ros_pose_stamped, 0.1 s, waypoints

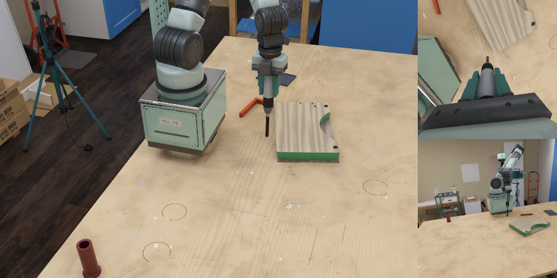R 277 -6 1019, 0 0 -100, 100 -9 0, 32. Camera 557 -1236 1749, -30 76 -58, 94 34 -5
pose: {position: {x: 0.2771, y: -0.0061, z: 1.0189}, orientation: {x: 0.740, y: 0.673, z: -0.001, w: 0.002}}
gripper: {position: 0.0322}

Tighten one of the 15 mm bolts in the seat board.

pose: {position: {x: 0.2794, y: 0.0258, z: 1.0196}, orientation: {x: 0.732, y: 0.681, z: -0.003, w: -0.002}}
gripper: {position: 0.0001}
